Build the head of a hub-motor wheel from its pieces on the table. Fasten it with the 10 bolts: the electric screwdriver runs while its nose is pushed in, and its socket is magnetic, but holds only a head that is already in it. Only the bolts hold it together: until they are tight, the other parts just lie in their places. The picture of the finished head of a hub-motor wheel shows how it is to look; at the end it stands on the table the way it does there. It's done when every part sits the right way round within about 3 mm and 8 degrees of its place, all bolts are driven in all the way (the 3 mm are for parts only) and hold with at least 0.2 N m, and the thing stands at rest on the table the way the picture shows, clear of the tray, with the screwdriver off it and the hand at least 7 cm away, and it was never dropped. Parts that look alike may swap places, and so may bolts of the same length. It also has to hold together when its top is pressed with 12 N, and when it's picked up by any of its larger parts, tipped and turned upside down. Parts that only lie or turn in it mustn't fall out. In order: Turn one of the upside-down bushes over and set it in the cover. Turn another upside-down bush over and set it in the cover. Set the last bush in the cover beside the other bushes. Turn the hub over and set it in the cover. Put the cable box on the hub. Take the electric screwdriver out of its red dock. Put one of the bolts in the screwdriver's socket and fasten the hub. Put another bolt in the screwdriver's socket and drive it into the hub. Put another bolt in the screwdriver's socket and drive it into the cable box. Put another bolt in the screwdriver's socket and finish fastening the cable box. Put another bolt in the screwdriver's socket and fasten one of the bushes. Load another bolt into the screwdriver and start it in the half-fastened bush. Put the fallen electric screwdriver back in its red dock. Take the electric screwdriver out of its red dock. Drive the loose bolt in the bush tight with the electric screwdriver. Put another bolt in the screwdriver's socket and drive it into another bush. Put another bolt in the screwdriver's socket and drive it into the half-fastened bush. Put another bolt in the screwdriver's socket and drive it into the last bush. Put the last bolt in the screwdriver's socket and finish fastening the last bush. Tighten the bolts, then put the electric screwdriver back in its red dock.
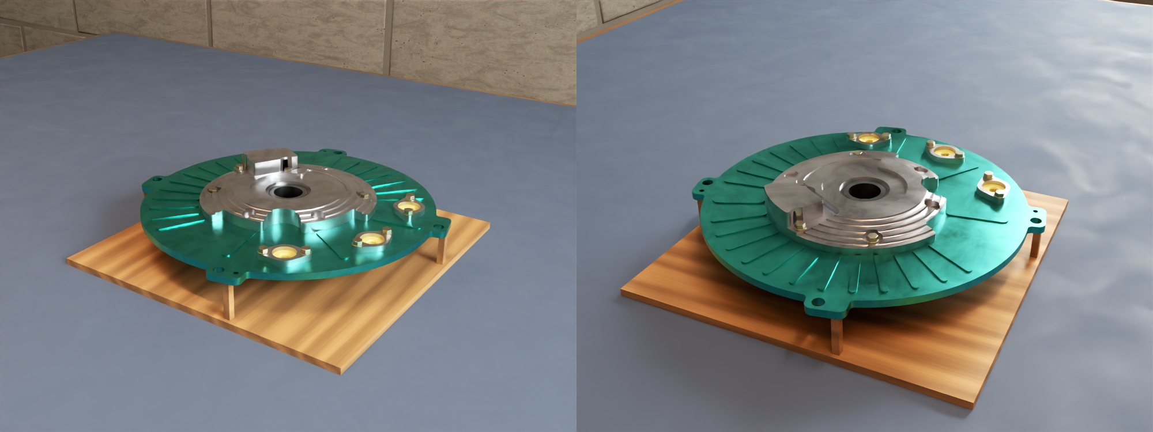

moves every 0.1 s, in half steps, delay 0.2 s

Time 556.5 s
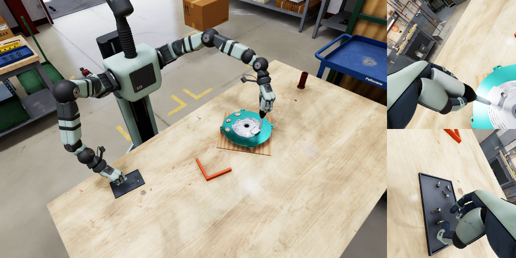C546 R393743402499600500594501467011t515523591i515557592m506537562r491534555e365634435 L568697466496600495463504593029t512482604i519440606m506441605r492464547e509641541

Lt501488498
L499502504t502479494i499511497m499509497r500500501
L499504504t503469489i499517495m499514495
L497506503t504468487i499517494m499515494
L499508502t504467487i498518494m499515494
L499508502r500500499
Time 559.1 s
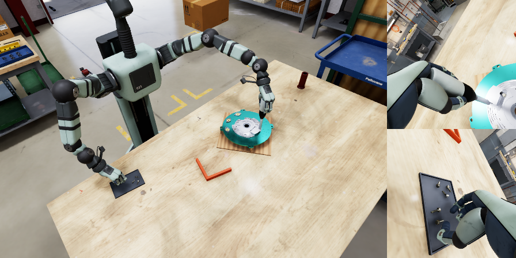C546 R392743402499600500594501467011t515523591i515557592m506537562r491534555e365634435 L568699467497600494463504593027t512481604i520441605m505442605r492464547e509641541

L499510504
hold
hold
hold
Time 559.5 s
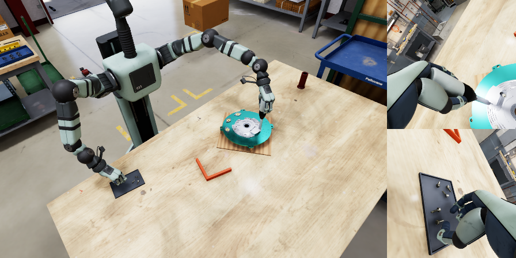C546 R392743402499600500594501467011t515523591i515557592m506537562r491534555e365634435 L568699466497600494463504593027t513481604i520441605m505442605r492464547e509641541

L499510504
hold
L499510504t502467487
hold
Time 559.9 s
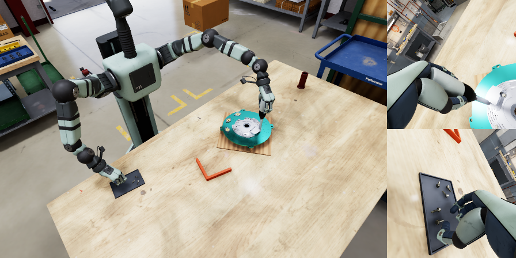C546 R392743402499600500594501467011t515523591i515557592m506537562r491534555e365634435 L568699466496600494463504593027t513481604i520441605m505442605r492464547e509641541

hold
L501510504
hold
L499510504
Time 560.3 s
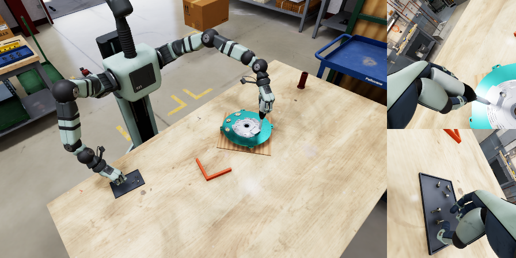C546 R392743402499600500594501467011t515523591i515557592m506537562r491534555e365634435 L568699466496600494463504593027t513481604i520441605m505442605r492464547e509641541

hold
L499510504
hold
hold
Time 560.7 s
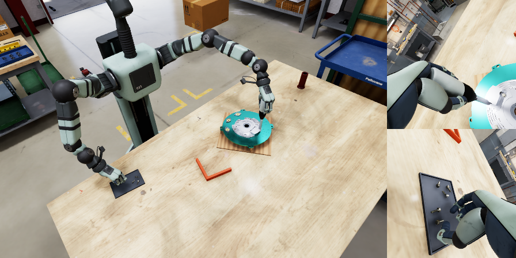C546 R392743402499600500594501467011t515523591i515557592m506537562r491534555e365634435 L568700466496600494463504593027t513481604i520441605m505442605r492464547e509642541

L499510504
Lt502467487
hold
hold
